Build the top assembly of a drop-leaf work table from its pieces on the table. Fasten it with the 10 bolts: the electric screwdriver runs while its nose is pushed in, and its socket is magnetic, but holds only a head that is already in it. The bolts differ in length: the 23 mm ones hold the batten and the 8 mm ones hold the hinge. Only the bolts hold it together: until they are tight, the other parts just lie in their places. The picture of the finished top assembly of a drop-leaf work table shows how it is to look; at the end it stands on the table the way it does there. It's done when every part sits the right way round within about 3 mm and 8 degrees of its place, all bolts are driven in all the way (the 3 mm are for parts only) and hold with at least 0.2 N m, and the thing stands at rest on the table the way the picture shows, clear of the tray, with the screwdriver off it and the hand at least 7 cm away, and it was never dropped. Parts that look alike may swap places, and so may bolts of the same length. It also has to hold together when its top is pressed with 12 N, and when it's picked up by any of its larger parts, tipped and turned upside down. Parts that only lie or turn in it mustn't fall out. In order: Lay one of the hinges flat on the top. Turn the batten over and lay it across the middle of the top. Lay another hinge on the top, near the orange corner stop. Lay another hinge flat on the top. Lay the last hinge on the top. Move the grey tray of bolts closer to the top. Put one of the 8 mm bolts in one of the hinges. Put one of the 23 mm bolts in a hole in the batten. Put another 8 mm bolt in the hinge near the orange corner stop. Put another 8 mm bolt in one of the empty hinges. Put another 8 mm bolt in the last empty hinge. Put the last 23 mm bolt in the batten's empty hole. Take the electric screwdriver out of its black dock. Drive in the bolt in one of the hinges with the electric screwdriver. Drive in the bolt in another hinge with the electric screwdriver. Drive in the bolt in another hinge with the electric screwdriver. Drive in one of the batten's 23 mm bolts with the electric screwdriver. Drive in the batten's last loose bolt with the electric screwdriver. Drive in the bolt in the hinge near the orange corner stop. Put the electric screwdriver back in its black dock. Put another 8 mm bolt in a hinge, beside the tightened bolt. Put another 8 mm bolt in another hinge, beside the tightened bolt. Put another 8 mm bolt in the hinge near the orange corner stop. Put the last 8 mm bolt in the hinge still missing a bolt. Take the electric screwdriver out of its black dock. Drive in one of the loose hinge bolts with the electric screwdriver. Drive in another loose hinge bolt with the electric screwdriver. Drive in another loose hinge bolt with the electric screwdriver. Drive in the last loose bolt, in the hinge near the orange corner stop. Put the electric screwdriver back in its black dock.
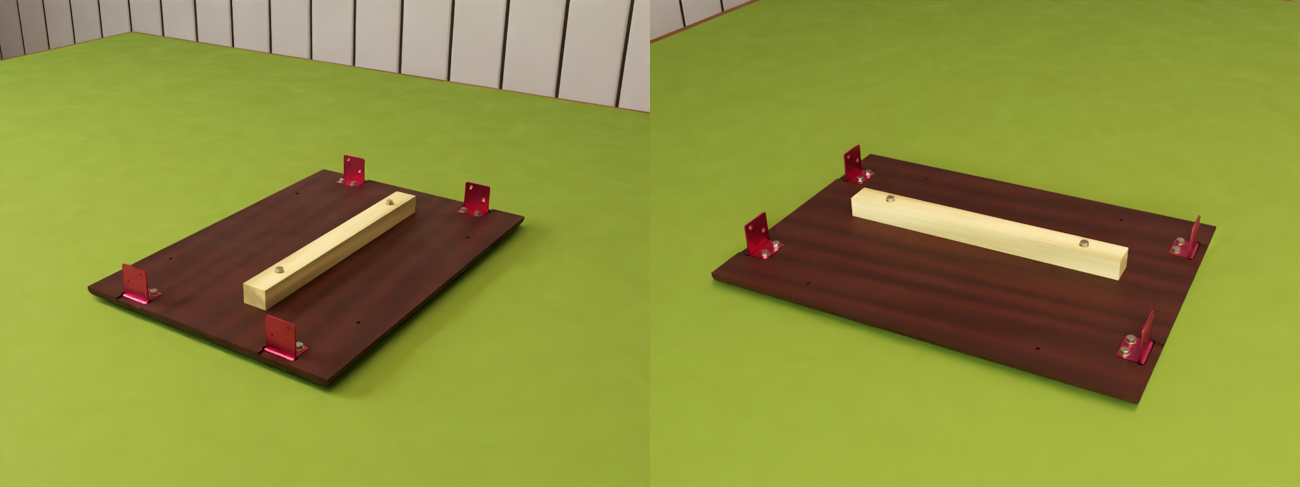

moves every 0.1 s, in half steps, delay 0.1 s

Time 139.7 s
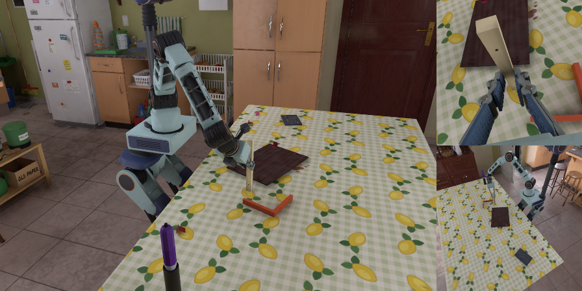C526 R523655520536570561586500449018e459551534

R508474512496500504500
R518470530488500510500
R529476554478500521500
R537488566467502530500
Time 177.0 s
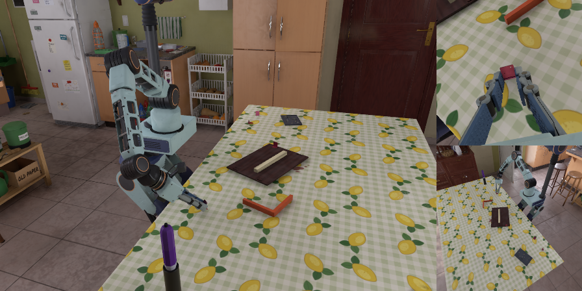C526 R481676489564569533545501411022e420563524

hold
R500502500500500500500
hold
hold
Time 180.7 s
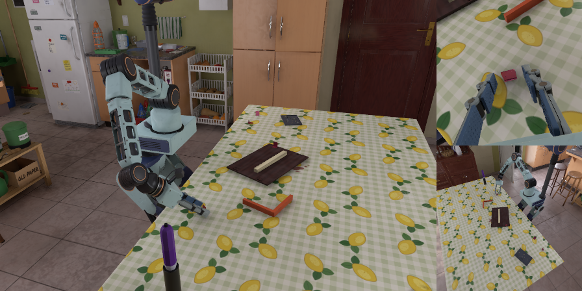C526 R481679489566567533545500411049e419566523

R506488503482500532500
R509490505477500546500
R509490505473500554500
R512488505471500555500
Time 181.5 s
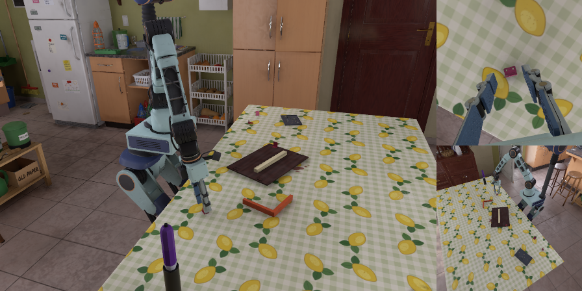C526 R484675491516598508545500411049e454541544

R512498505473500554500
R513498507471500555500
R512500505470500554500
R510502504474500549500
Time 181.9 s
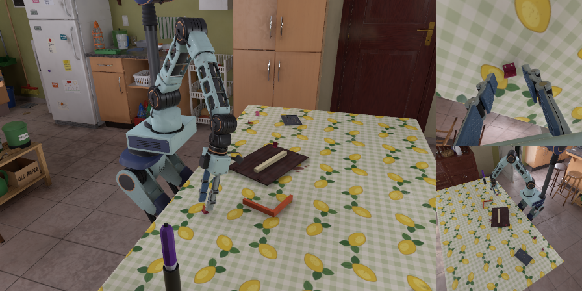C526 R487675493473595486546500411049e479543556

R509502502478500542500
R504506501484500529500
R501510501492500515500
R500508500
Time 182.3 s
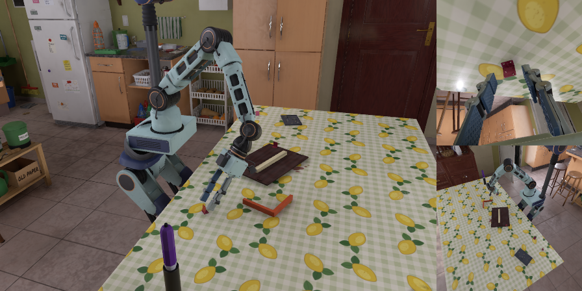C526 R489675494446580472546500411049e498553564

R500504500499500501500
hold
hold
hold
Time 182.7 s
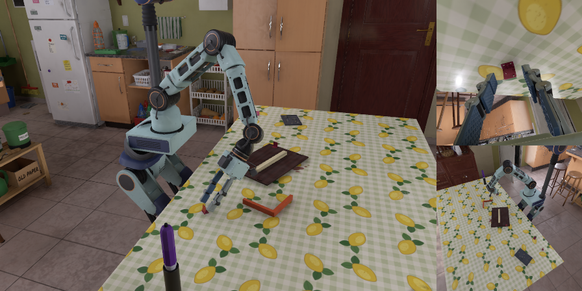C526 R489676494445578471546499411049e500555564

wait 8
R500500500500500500488
R500504500
R500510500500498500500
R500516500
R499518499
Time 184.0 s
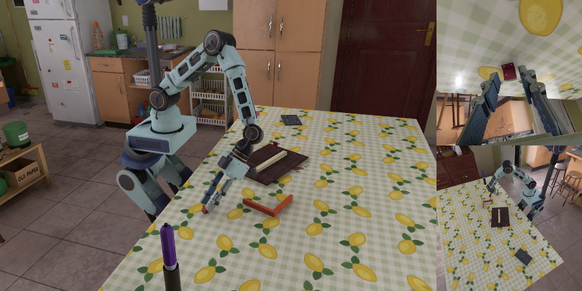C526 R489677493445578471546499411036e501555564

R499514499
hold
hold
hold
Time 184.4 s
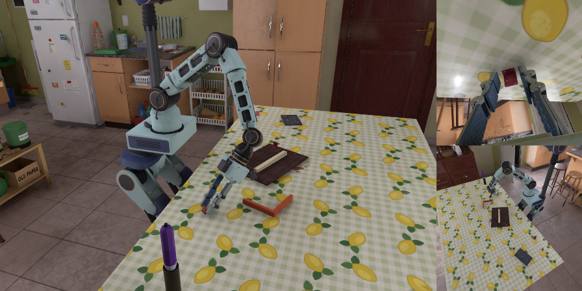C526 R488680493445578470546499411037e502557563

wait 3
R500500500499500501464
hold
hold
R500500500
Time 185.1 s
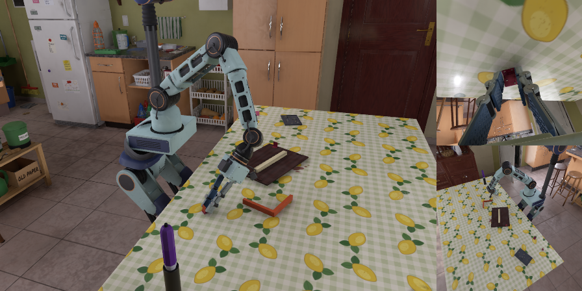C526 R488680493444577470546499411023e502557563

hold
hold
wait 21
R500498500
R500488500
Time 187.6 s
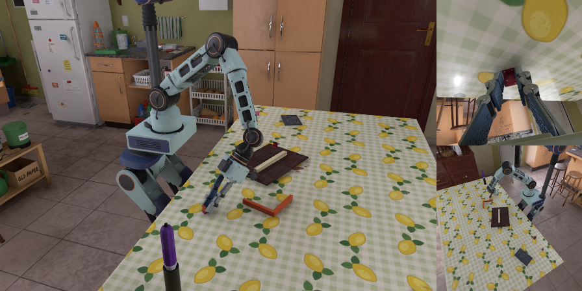C526 R488680493444577470546499411022e502557563

R501476501
R509460508501498499500
R521448519504496498500
R541446538506494497500
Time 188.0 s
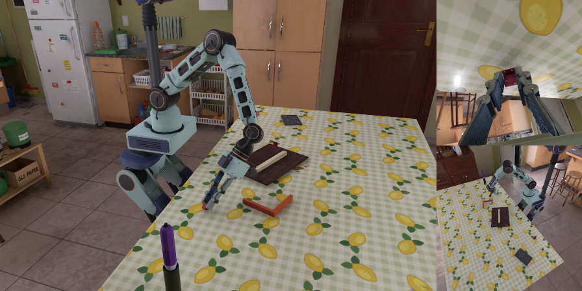C526 R489676494445578470547499412022e500553565

R558454553505492494500
R567466564505488494500
R568476565505488494500
R574484568507486493500
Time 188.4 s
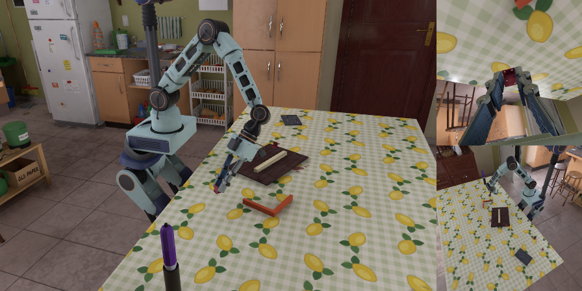C526 R501665505450581469553500415022e495545573

R572488569508486491500
R571494568508486491500
R574496568507486493500
R575504569507486493500
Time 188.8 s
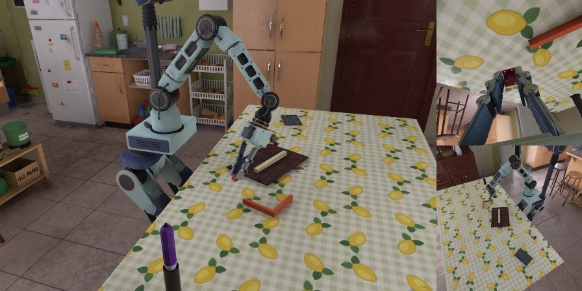C526 R517662519459585468562501421022e493542579

R574512568505486491500
R572522566505488491500
R565530562505488494500
R546542545504492496500
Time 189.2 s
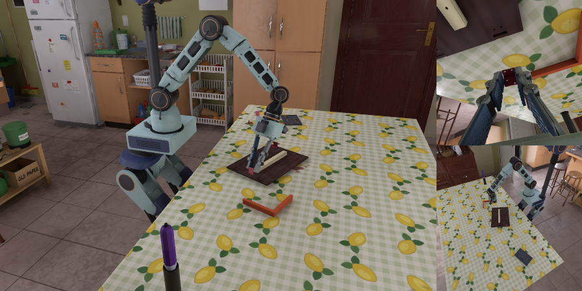C526 R533664534467589468570500428022e496544584

R531548528503494494500
R515538514
R503524503
R499510499
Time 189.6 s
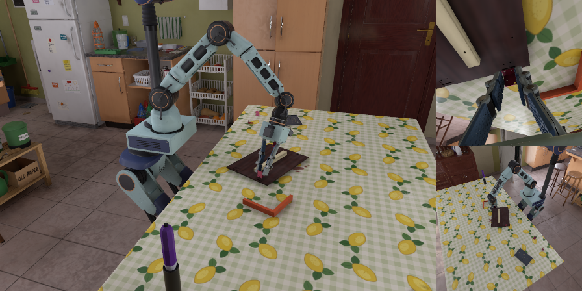C526 R540672541471590468573500432022e502548586

hold
hold
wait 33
R500502500
R500504500
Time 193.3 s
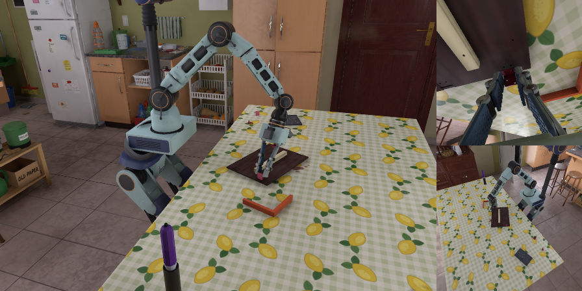C526 R540674541471590468573499432022e502549585

R501506501
R500506503
R500508503
R500506500
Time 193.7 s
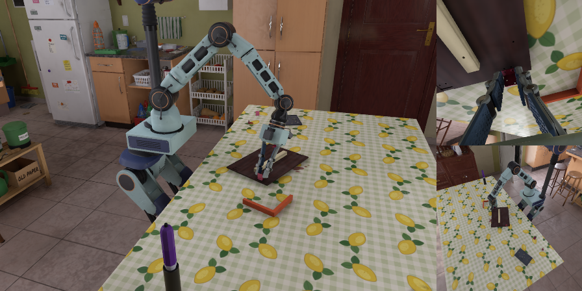C526 R541675542471590468573499432022e503549585

R500504500
R500504500
hold
R500502500
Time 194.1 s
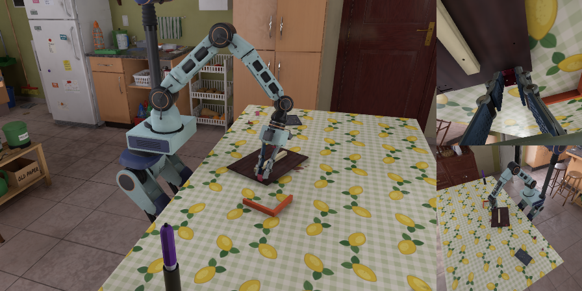C526 R540676542471590468573499432022e504550585

R501502499
R500502500
hold
hold
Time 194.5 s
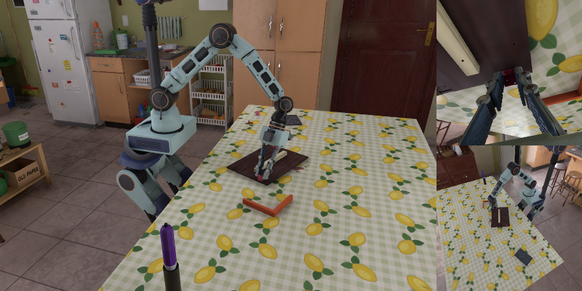C526 R540677541471590468573499432022e504550585

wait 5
R500500500500500500514
R500500500500500500512
hold
hold
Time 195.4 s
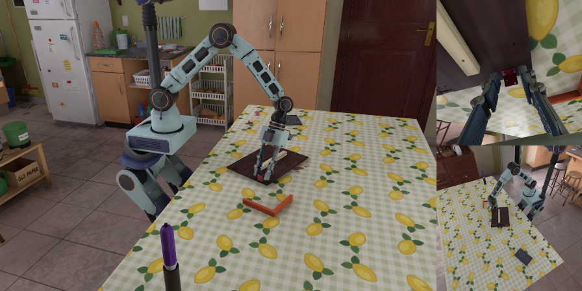C526 R541677542471590468573499432034e504550585

hold
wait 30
R500498500500500500466
hold
hold
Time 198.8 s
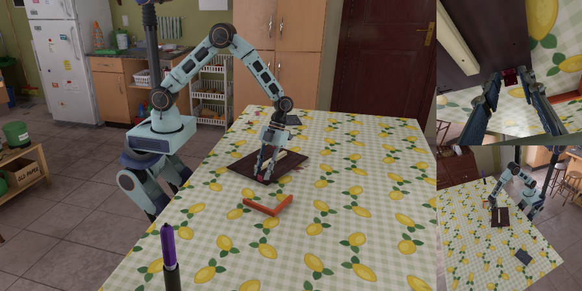C526 R540677541471590468573499432034e504550585

hold
hold
hold
hold
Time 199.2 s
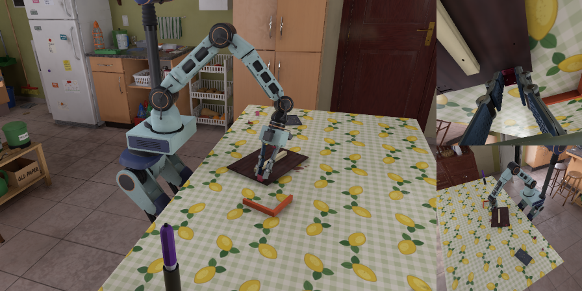C526 R540677541471590468573499432023e504550585

hold
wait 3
Re497500486
hold
hold
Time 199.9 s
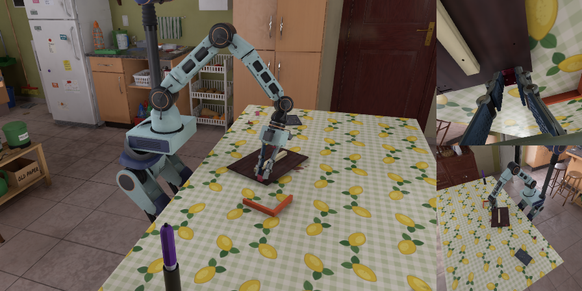C526 R540677542471590468573499432022e503550584

R500498500
R500494500
R500492500
hold
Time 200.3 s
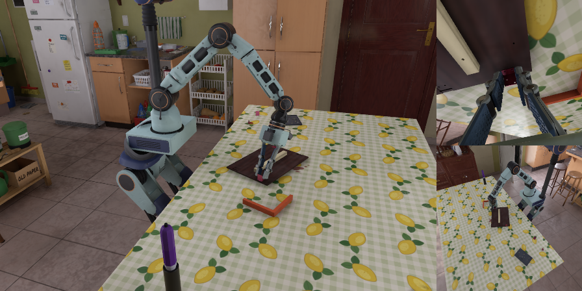C526 R541676541471590468573499432022e503550584

hold
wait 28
R500502500
hold
R500504500
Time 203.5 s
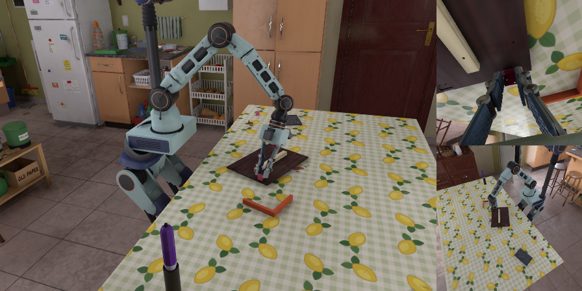C526 R541676541471590468573499432022e503549584

R499504501
R499504501
hold
R501502499
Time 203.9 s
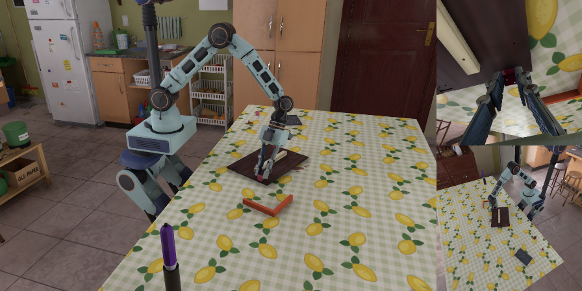C526 R540676542471590468573499432022e503550584

hold
R499502499
hold
hold
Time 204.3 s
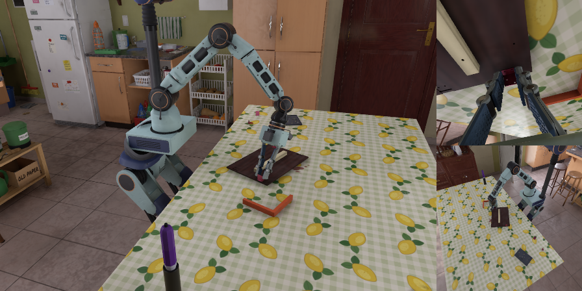C526 R541677541471590468573499432022e503550584

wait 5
R500500500500500500515
R500500500500500500512
hold
hold
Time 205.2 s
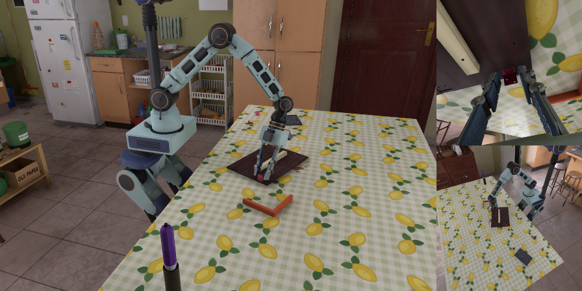C526 R540677541471590468573499432034e503550584

hold
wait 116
R501498501
R503488503
R505476507
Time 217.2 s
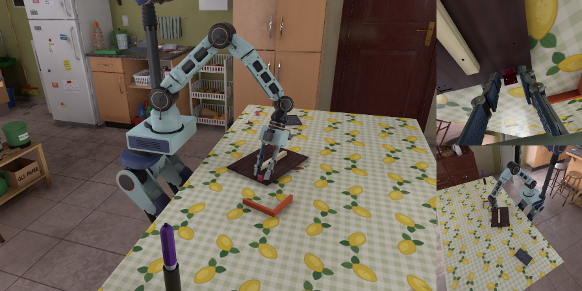C526 R541676542471590468573499432035e503550584

R507460510
R510452509
R504460504
R500474500
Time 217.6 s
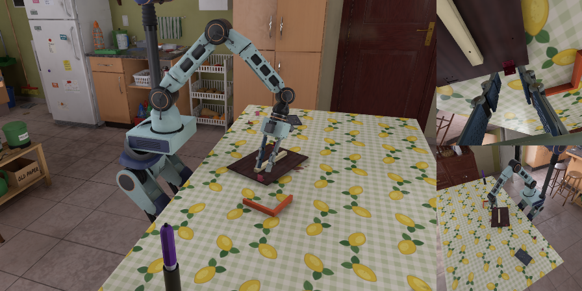C526 R542668543471590468573499432034e500547585

R499488499
hold
hold
hold
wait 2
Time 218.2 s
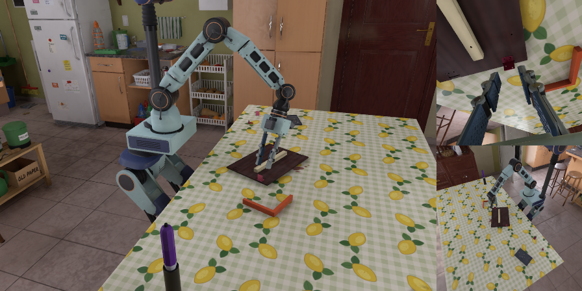C526 R542665543471590468573499432035e498545585

hold
B501502500
B502507500
B504513500
B506520500
B509526500
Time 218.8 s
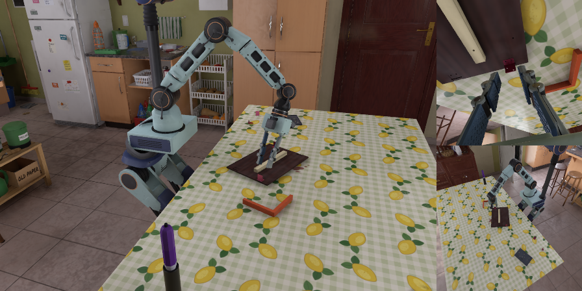C526 R544665546471590468573499432035e500545588

B510530500
B511532500
B511534500
B511534500
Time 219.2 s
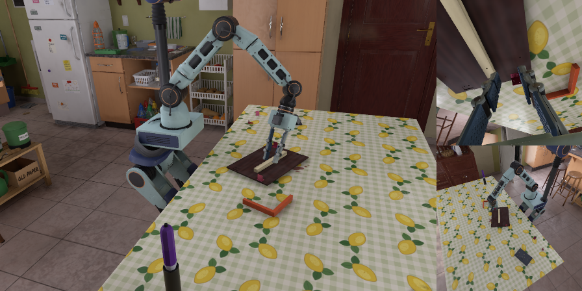C526 R552665556471590468573499432034e508545598

B510532500
B510530500
B508525500
B507520500
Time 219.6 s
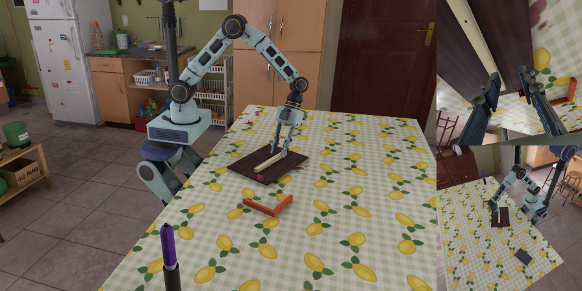C526 R560665567471590468573499432035e517545610

B505514500
B502507500
hold
hold
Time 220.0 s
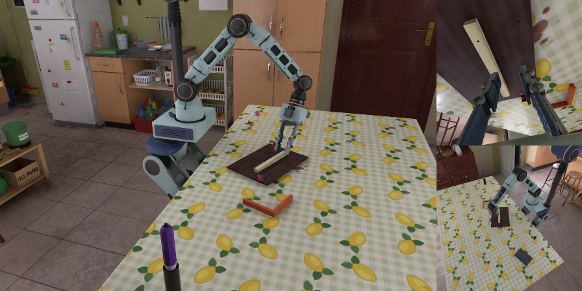C526 R565665574471590468573499432034e521545616

hold
hold
hold
hold
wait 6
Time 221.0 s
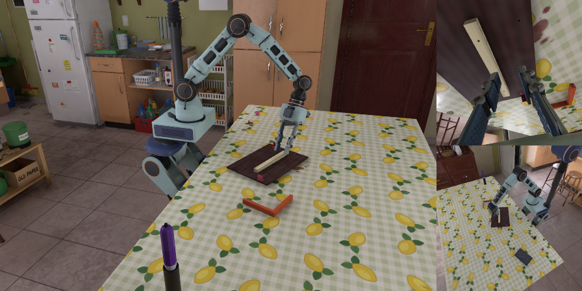C526 R565665574471590468573499432034e521545616

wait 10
R499498504500498500514
R498492511501496501500
R497484527504492504500
R492480547507484510500
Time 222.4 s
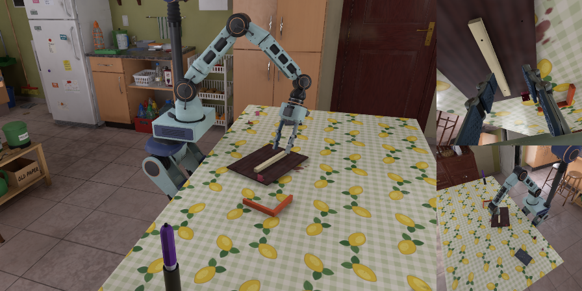C526 R564664575471590468575500433049e520544616

R489482568512476514500
R484486588515468516500
R483490596518462519500
R484492594521458522500
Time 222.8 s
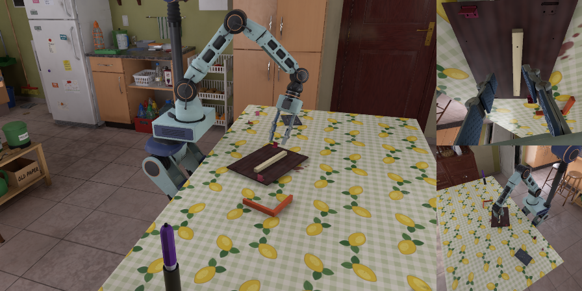C526 R562660592468590470586514451049e517541619

R484494591522456523500
R483496590525454523500
R483498590528454523500
R484500586528454523500
